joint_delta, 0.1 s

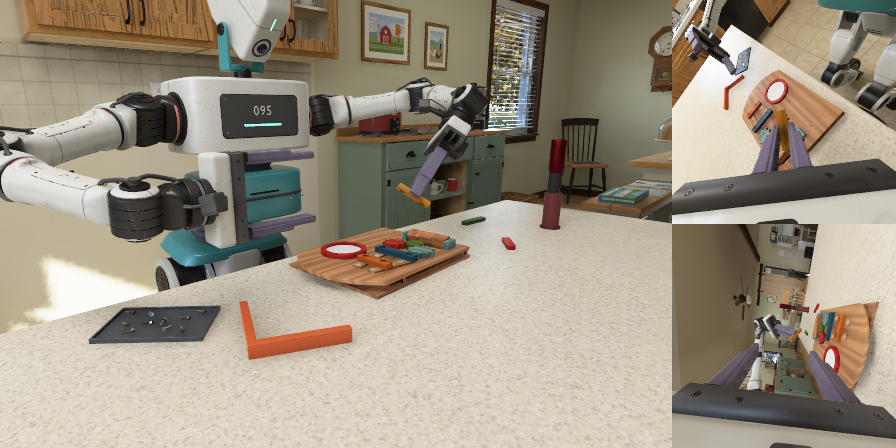R joints 67 63 -79 90 -6 62 -10, 475 -131 172, 2 100 0, 0 0 -100, 92. L joints 109 61 -110 98 -41 64 -107, 462 168 123, -2 -70 -71, -76 47 -44, 16. Torso joints 218. Base. Camera 1026 -543 283, -73 63 -25, 66 75 -2

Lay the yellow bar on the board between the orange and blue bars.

L422503535483632448512484 B500500500
